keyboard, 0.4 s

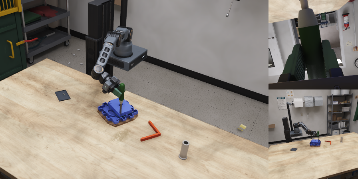R -2 992 1458, 79 42 -45, 50 -1 87, 30. Base. Camera 1964, 4 55 83, 100 -8 0

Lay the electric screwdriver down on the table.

> a12 r30 w14 i4 j4 x30
